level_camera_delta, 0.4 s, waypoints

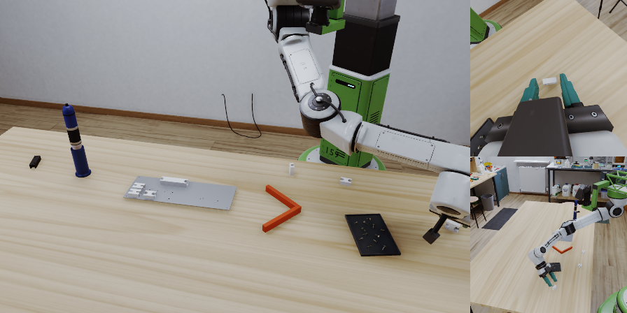R 546 669 784, 45 72 53, 76 -1 -65, 45. Base. Camera 721, 0 53 85, 100 0 0

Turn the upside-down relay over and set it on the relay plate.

R499530498501500499500 B500500500
